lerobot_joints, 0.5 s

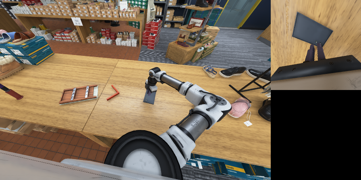R joints 55 87 -100 99 -90 79 -76, 740 -28 76, -4 7 -100, -86 -51 0, 11. Torso joints 668. Base. Head 9 50. Camera 246 12 695, 64 10 -77, 16 -99 0
{"j1.pos": 54.6, "j2.pos": 87.1, "j3.pos": -100.5, "j4.pos": 99.5, "j5.pos": -90.0, "j6.pos": 79.0, "j7.pos": -76.0, "grip.pos": 10, "t1.pos": 667.6, "forward.pos": 0.0, "left.pos": 0.0, "turn_left.pos": 0.0, "pan.pos": 9.0, "tilt.pos": 49.9}

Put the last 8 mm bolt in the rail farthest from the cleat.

{"j1.pos": 54.2, "j2.pos": 86.0, "j3.pos": -101.7, "j4.pos": 98.9, "j5.pos": -91.1, "j6.pos": 77.9, "j7.pos": -76.0, "grip.pos": 10, "t1.pos": 667.6, "forward.pos": 0.0, "left.pos": 0.2, "turn_left.pos": 0.0, "pan.pos": 8.9, "tilt.pos": 49.9}
